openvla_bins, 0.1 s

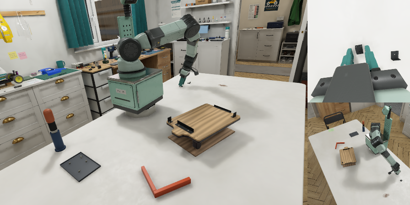R 221 -152 1480, -22 80 55, 48 -40 78, 32. Camera 517, -8 -91 -41

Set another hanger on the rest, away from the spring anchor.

128 130 129 128 128 128 88
